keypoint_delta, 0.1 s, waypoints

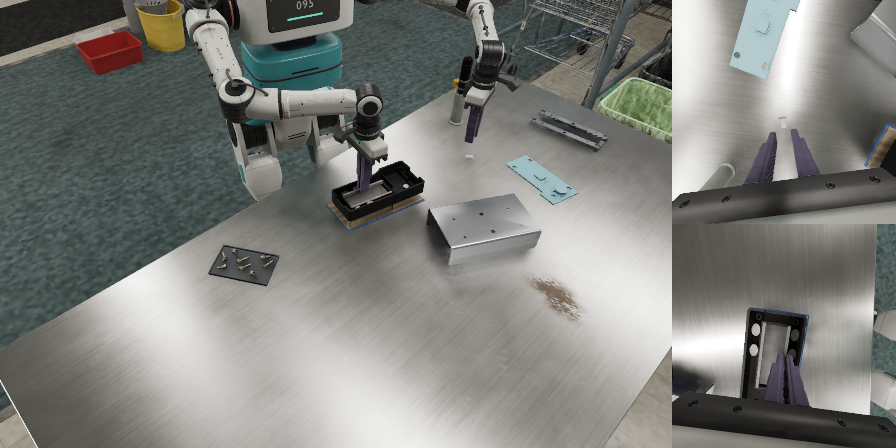R 83 918 1077, 0 100 0, -50 0 87, 4. L 408 905 1291, 0 100 0, -49 0 -87, 26. Base. Camera 1745, 1 70 71, 100 -1 0

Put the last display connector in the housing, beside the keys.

R499502500500499504504499496 L501513500499499500500499500 B500500500
